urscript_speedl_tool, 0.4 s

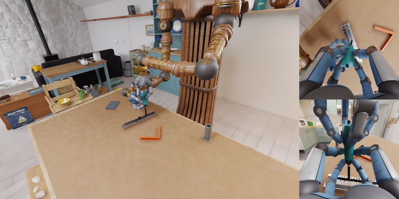R -82 580 984, 64 0 -77, -55 71 -45, 37, tips 0 -31 173, 27 2 172, 1 25 171, -26 -1 172. L -78 515 979, -4 99 10, 82 9 -56, 29, tips 0 23 177, 25 0 179, 2 -25 179, -24 -1 175. Base. Camera 737, -4 49 87, 100 7 0

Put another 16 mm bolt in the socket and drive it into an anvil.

speedl(in_tool([-0.010, 0.010, 0.000, 0.00, 0.00, 0.00]), a=5) # right
rq_move(226) # right
set_thumb([0.000, 0.000, 0.000]) # right
set_index([0.000, 0.000, 0.000]) # right
set_middle([0.000, 0.000, 0.000]) # right
set_ring([0.000, 0.000, 0.000]) # right
speedl(in_tool([-0.001, 0.001, 0.007, 0.00, 0.00, 0.00]), a=5) # left
rq_move(237) # left
set_thumb([0.000, 0.000, -0.002]) # left
set_index([0.000, 0.000, 0.000]) # left
set_middle([0.000, 0.000, 0.000]) # left
set_ring([0.000, 0.000, 0.000]) # left
set_base([0.000, 0.000, 0.000])
